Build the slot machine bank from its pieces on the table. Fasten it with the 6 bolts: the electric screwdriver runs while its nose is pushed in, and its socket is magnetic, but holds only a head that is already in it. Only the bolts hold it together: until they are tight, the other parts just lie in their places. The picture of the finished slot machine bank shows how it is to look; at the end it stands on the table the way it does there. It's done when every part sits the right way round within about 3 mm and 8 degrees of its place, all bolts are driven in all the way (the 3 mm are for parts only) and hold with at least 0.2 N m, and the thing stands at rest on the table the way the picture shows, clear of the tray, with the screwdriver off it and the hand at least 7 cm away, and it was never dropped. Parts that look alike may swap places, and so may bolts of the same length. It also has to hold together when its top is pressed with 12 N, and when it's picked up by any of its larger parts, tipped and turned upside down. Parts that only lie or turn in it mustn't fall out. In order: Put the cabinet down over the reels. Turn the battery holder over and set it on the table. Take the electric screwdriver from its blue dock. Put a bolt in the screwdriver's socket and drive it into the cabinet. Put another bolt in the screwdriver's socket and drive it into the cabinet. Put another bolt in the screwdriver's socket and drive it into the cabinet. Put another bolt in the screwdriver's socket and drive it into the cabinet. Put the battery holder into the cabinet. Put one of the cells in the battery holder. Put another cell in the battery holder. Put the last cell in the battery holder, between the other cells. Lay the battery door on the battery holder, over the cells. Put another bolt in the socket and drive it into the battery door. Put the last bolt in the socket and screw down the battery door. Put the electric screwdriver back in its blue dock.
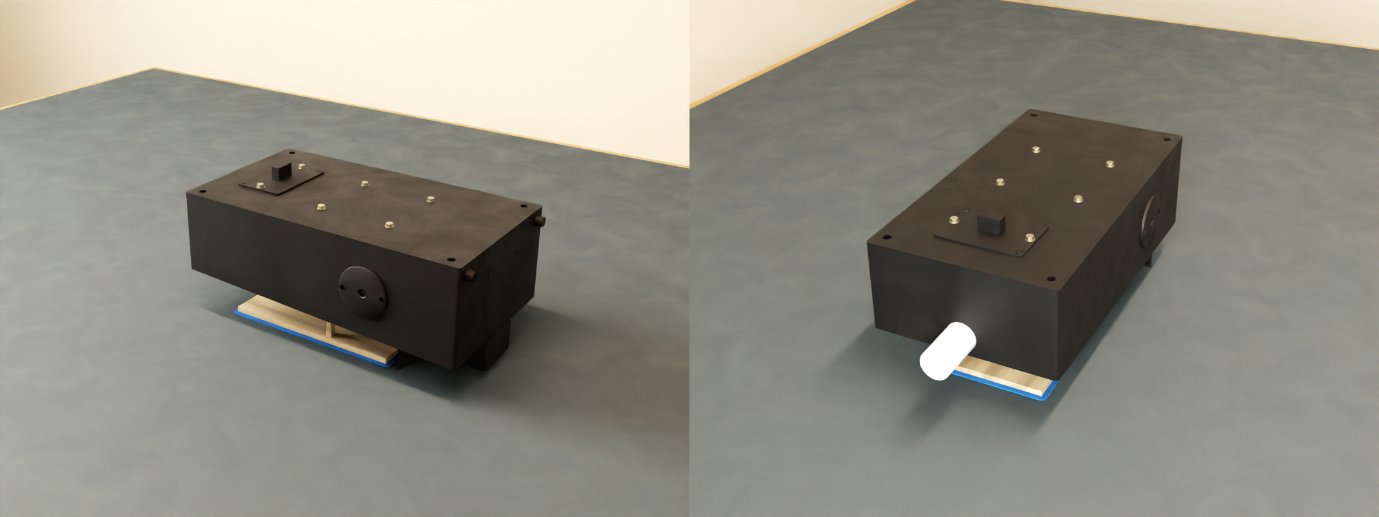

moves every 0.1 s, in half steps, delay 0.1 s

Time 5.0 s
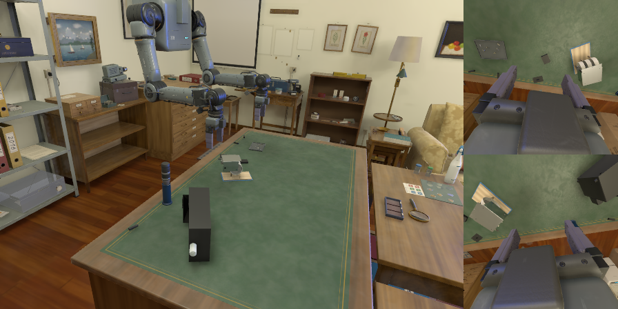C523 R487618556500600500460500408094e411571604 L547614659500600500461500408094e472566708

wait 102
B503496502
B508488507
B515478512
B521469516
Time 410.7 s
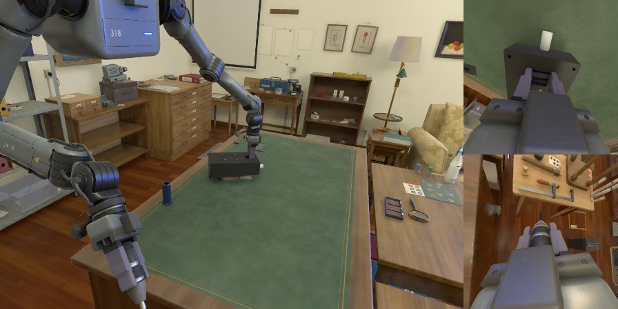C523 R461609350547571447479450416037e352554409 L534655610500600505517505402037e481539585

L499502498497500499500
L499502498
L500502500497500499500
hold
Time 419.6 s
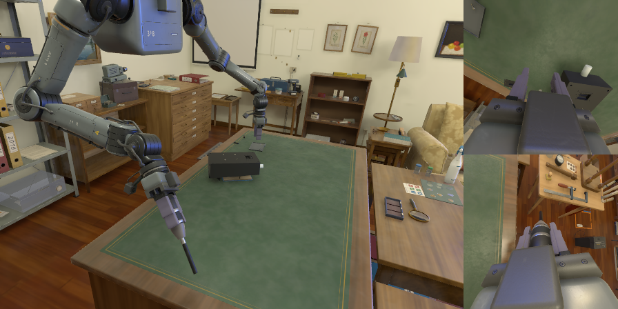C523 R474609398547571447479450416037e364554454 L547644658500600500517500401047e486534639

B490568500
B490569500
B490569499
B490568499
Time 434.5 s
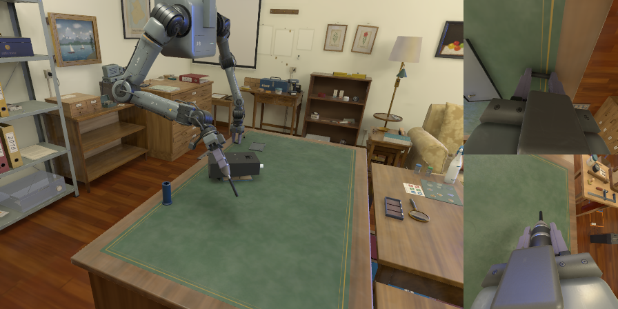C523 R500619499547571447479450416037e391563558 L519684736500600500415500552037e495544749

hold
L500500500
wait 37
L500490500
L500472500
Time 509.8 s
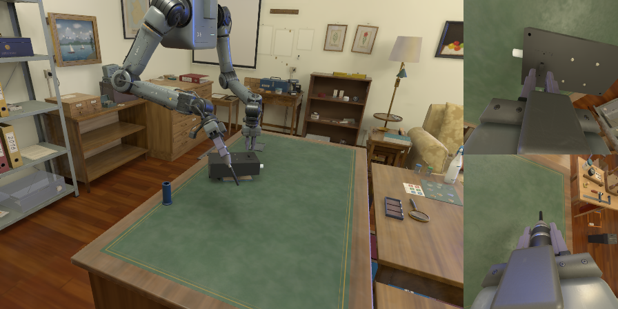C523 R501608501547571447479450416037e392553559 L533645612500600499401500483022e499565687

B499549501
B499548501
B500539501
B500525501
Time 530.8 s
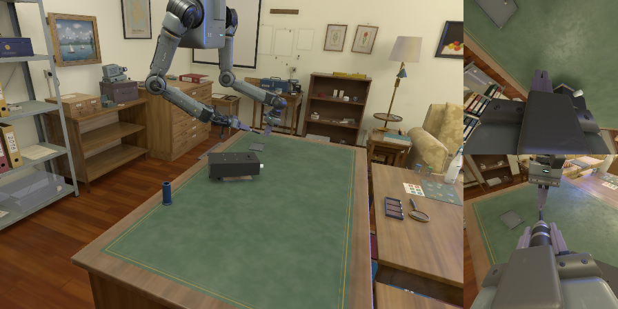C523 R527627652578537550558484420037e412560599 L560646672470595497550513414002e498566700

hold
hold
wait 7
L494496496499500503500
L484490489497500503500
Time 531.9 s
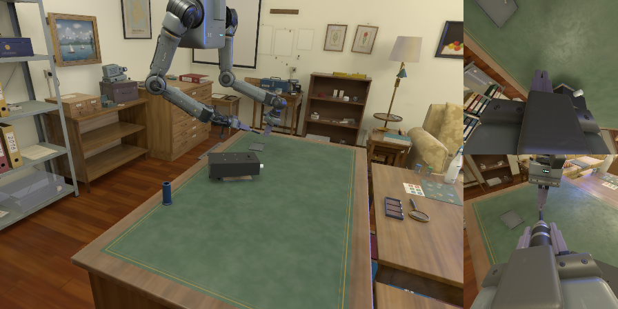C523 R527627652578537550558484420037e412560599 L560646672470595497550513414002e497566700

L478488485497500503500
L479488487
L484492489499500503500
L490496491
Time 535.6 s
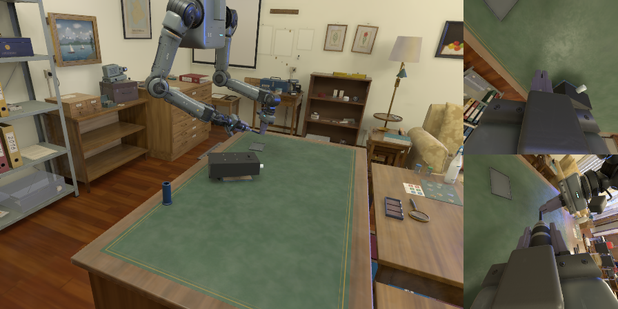C523 R526628651576539552553417484037e417561585 L553641667478598502549512414002e489566704

hold
R501500502506504504500
R501500502516508511500
R503500501518510512500
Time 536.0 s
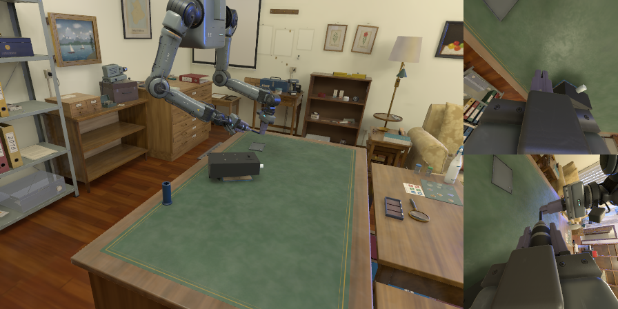C523 R526628651576539552549413493037e417561584 L553641667478598501549512414002e489566704

R503500501518510512500 L499498498
R503500501519510514500
R503500501519510514500
R501500502518510512500
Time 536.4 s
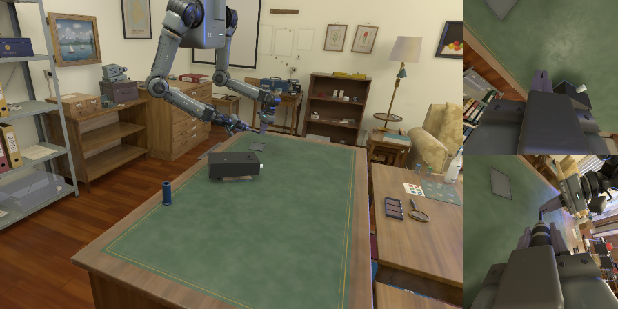C523 R526628651576539552556420478037e416560586 L553641667478598501549512414002e489566704

R501500502512506508500
R503500501500500500500
R503500501491496493500
R503500501485492491500
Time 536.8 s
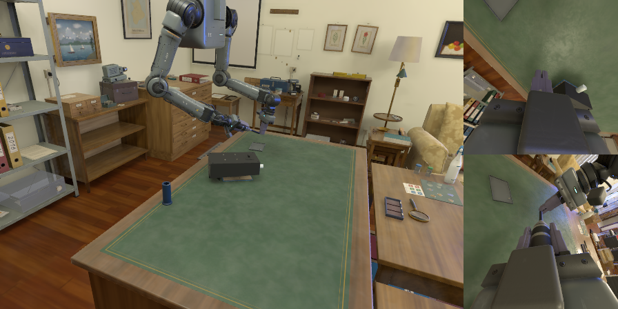C523 R526628651576538552558425470037e416560587 L553641667478598501549512414001e489566704

R503500501483490490500
R503500501484490489500
R501500502488494492500
hold
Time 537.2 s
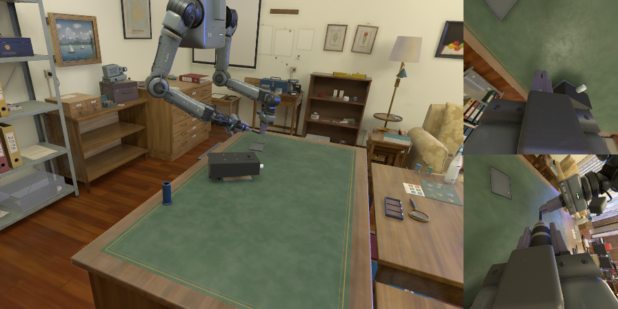C523 R526628651576538552554418482037e417561585 L553641667478598501549512414001e489566704

hold
R503500501
hold
hold
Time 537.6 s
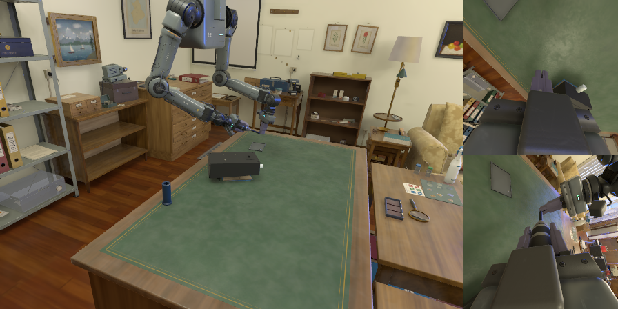C523 R526628651576539552553416485037e417561585 L553641667478598501549512414002e489566704

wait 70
L499502498498500501515
L499502498498500501508
hold
hold
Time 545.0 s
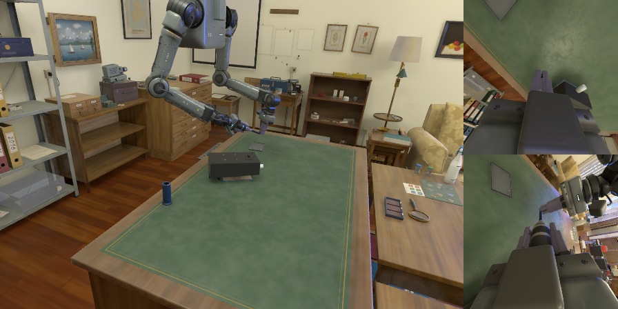C523 R526628651576539552553417485037e417561585 L553642667478597501549512414007e488566703

hold
hold
hold
hold
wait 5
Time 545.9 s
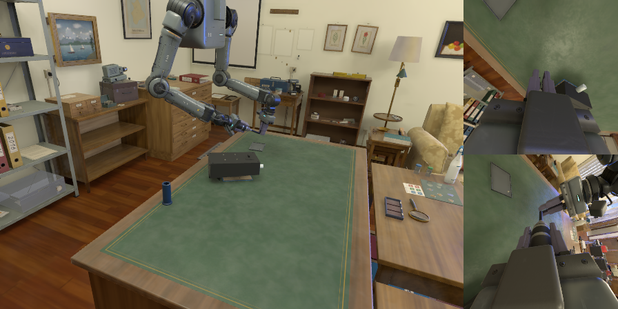C523 R527628651576539552553417485037e417561585 L553642667478597501549512414010e488566703

R491494493 L507504506
R479488483 L517510514502500499500
R476486469499500503500 L519518524501498497500
R481484456498500505500 L516526537499498494500
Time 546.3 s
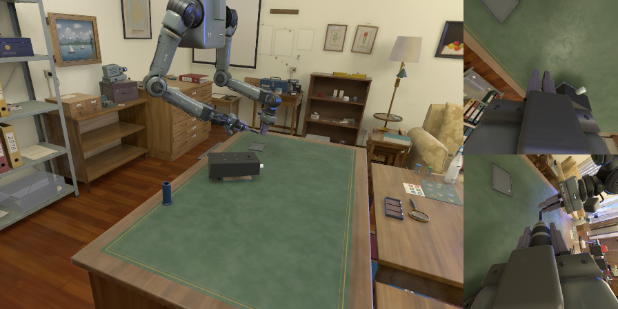C523 R524627649576539552553417485037e415560584 L555643669478598501549512414010e490566704

R484484437496502511500 L512536554502496490500
R483484420496506517500 L510546568503494488500
R486482408502516525500 L507550573503494486500
R492480405508526534500 L510550574503494486500e501496563
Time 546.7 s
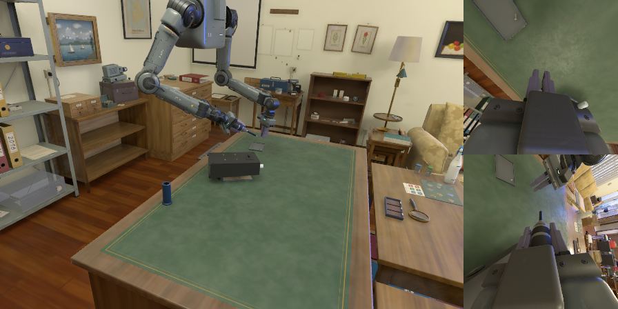C523 R520623633573549548562423485037e409555574 L558652682485599502553510416010e491566712

R496482415512534538500 L511552576503494486500
R503484427515540539500e482490499 L511550576500494485500
R505486441518544536500 L508550575500494485500
R507486451519548533500 L508552575503496486500
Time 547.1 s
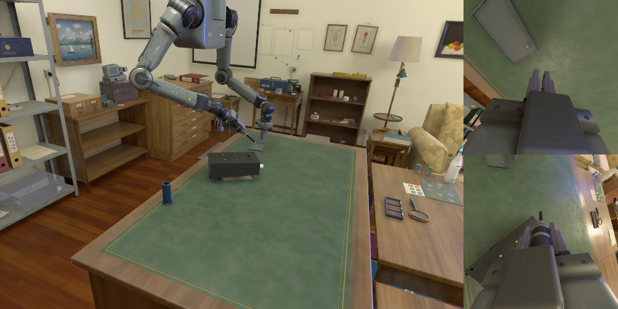C523 R519619615567565535574446459037e404550569 L560664698496600503558504419010e491565725

R509488461519550533500 L511552565503496486500
R513490468520550531500 L508552555502496488500
R513492475519550529500 L506542534499498494500
R512492477519552529500 L503530512
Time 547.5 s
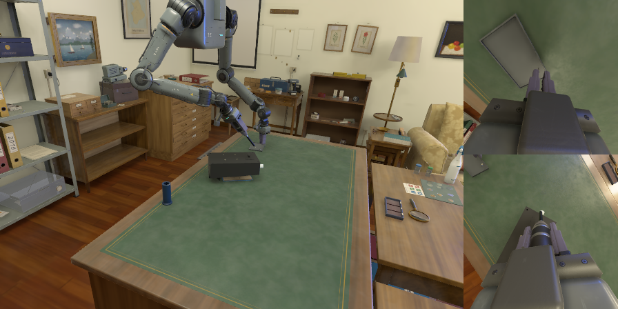C523 R521617608560577521562472427037e403552575 L562675712505600504560500420010e494563731

R514492483518552527500 L502518499
R513492486517552525500 L499510498
R515492489517552525500 L500506500
R514494492517552523500
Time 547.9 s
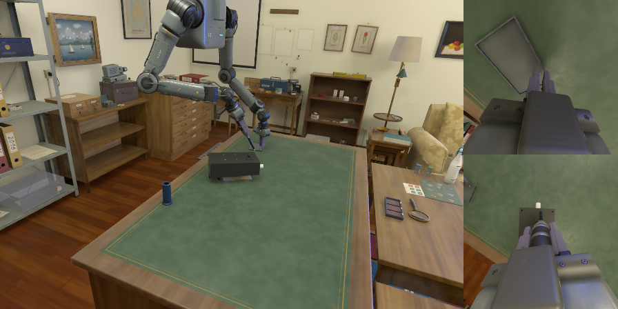C523 R524615604549587510531494405037e408557586 L563679713505600504560500420010e497564730

R515494494515554524500
R515494496513554525500
R516494497512554523500
R516494497509556522500
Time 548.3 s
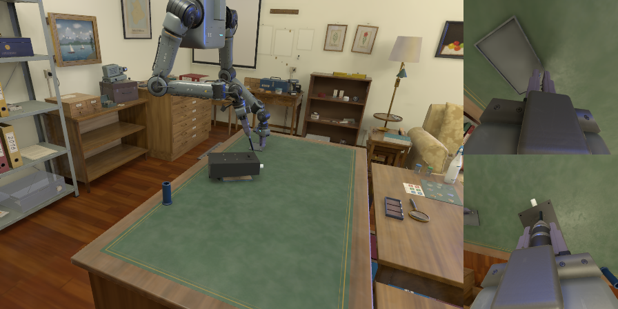C523 R528614603534594503489508401037e417561596 L563679713505600504560500420010e497564730

R515494500509556522500
R515492500508554523500
R515492500505554522500
R517494499503556523500
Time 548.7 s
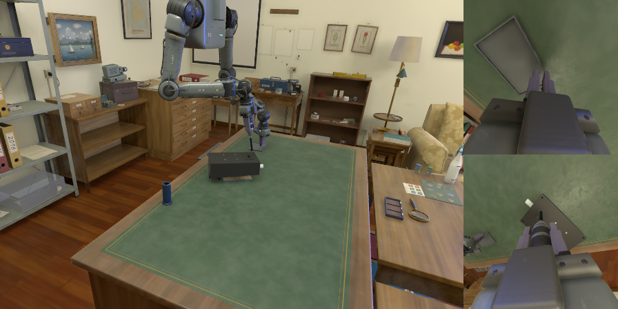C523 R531613602517598499447508416037e430565592 L563679713505600504560500420010e497564730

R515508500502550521500
R512522502502540514500
R505528502501524508500
R500526500
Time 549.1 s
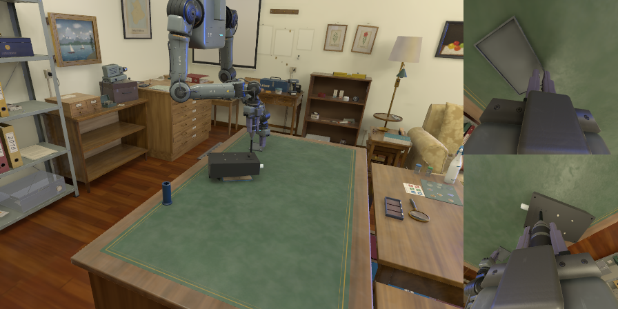C523 R534616602503600497421500439037e443566589 L563679713505600504560500420010e497564730

R500520500500502500500
R500512500
R503504501
R500500500
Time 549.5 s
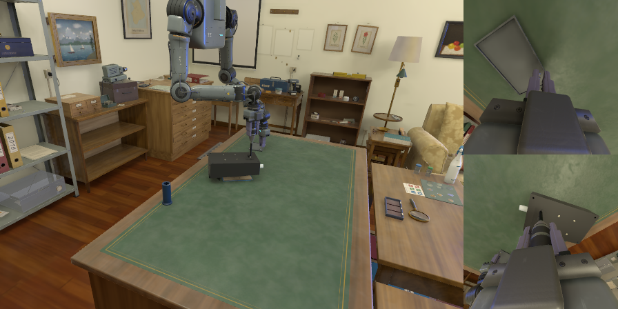C523 R534621602502600497419500441037e443566591 L563679713505600504560500420010e497564730

R500500500
hold
hold
hold
hold
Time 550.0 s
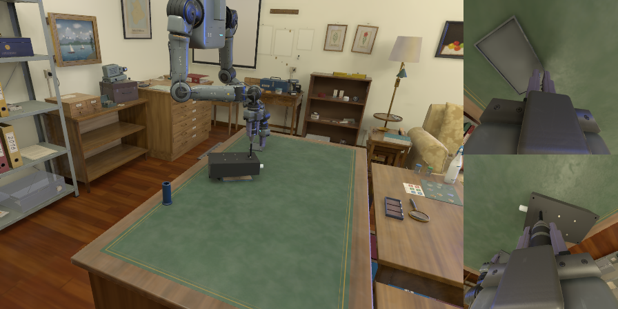C523 R534621602502600497420500441037e443566591 L563679713505600504560500420010e497564730

hold
hold
hold
hold
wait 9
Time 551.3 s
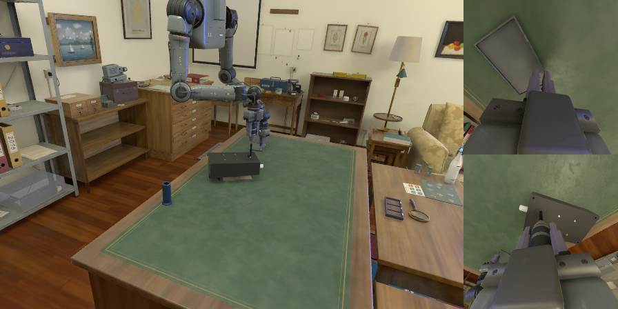C523 R534621602502600497420500441037e443566591 L563679713505600504560500420010e497564730

hold
hold
hold
hold
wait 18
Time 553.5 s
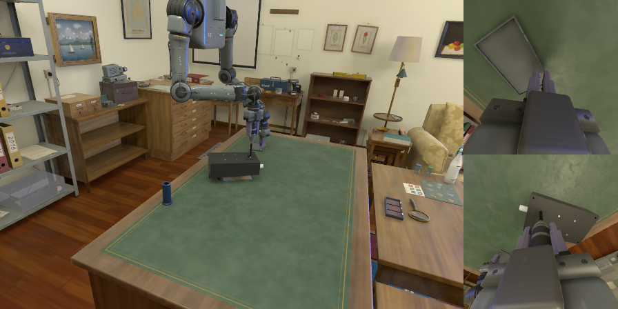C523 R534621602502600497420500441037e443566591 L563679713505600504560500420010e497564730

hold
hold
hold
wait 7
R499504498
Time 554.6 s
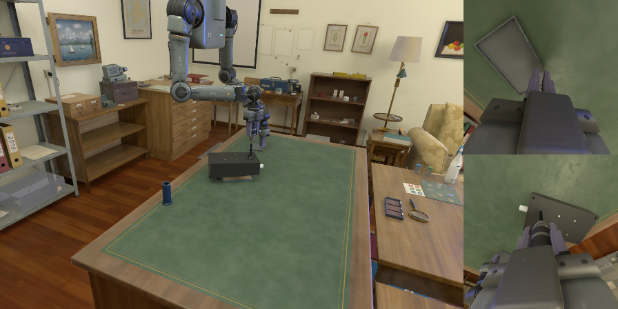C523 R534621602502600497420500441037e443566591 L563679713505600504560500420010e497564730

R499508498
R498506501
R500502500
R500502500
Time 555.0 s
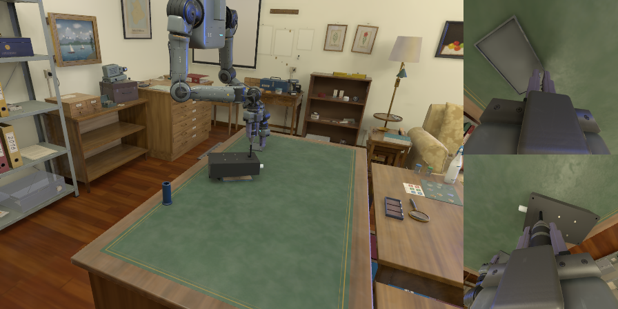C523 R534623602502600497420500441037e443566591 L563679713505600504560500420010e497564730

R500502500
hold
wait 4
R500500500
hold
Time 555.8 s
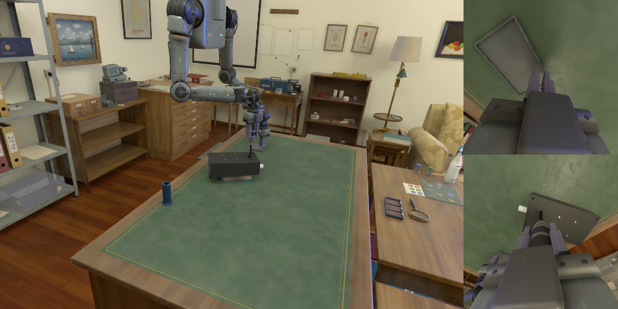C523 R534623602502600497420500441037e443566592 L563679713505600504560500420010e497564730

R500500500
hold
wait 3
R502502499
R502504499
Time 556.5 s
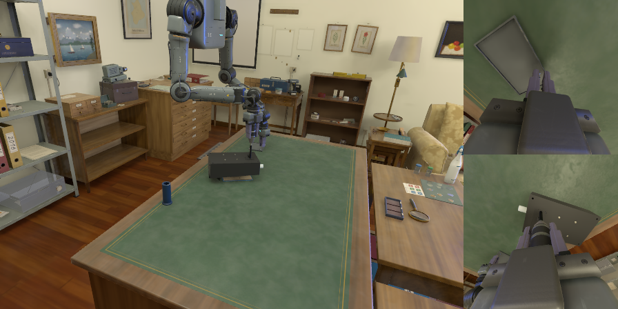C523 R534624602502600497420500441037e443566592 L563679713505600504560500420010e497564730

R500506500
R499508498
hold
R500506500
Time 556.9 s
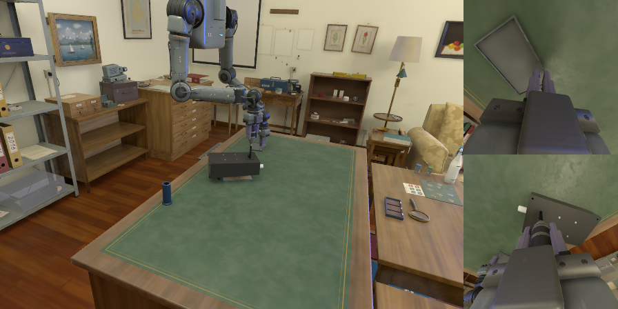C523 R534625602502600497420500441037e443566592 L563679712505600504560500420010e497564730

R500506500
R502506499
hold
R499506498
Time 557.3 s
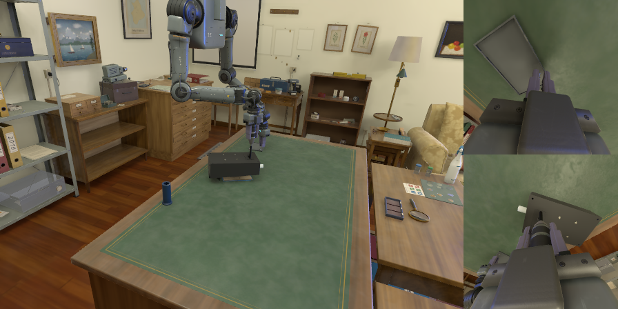C523 R534625602501600497420499441037e443566592 L563679712505600504560500420010e497564730

hold
R500508500
hold
hold
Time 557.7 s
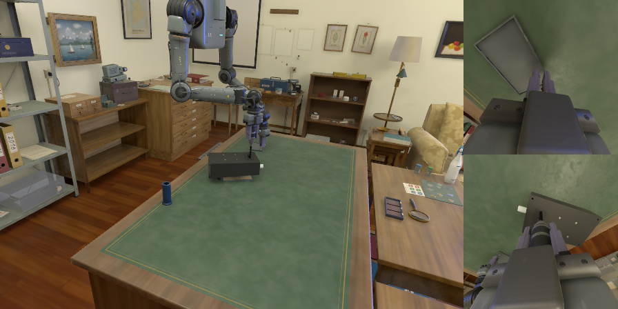C523 R534625602501600497420499441037e443566593 L563679712505600504560500420010e497564730

R499508498
hold
hold
R500508500
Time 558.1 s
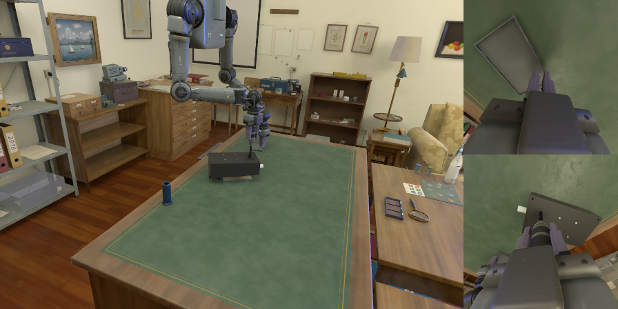C523 R534626602501600497420500441037e443566593 L563679712505600504560500420010e497564730

hold
hold
R499508498
R499510498
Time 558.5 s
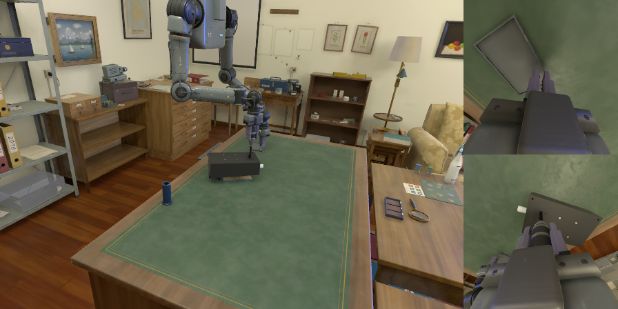C523 R534626602501600497420499441037e443566593 L563679712505600504560500420010e497564730

hold
R500508500497500499500
hold
hold
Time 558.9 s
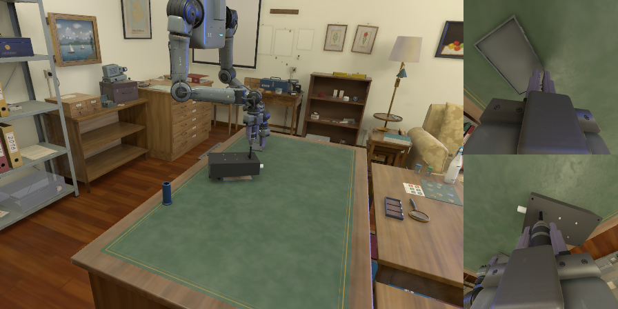C523 R534626602501600497420499441037e443566593 L563679712505600504560500420010e497564730

hold
hold
hold
hold
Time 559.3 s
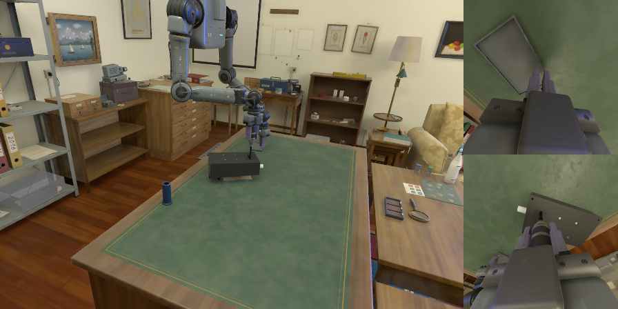C523 R534626602501600497420499441037e443566593 L563679712505600504560500420010e497564730

hold
hold
hold
hold
